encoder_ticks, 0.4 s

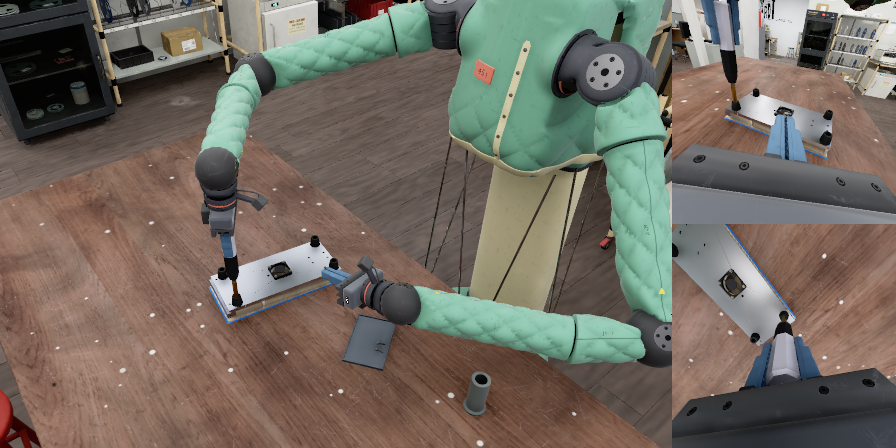R joints 73 34 -76 90 -105 94 88, 852 -133 220, 0 0 -100, 55 83 0, 29. L joints 29 42 -52 109 -70 31 -70, 682 13 148, 19 -96 -19, -98 -18 -10, 2. Torso joints 753. Base. Camera 1261 790 1061, -48 -62 -62, -79 61 0
2874,2436,1182,3076,856,3113,3044,29,2381,2526,1458,3290,1251,2404,1251,2,753,0,0,2048

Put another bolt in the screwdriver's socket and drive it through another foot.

2872,2436,1181,3075,855,3111,3044,19,2357,2510,1484,3282,1308,2405,1253,0,753,0,0,2048
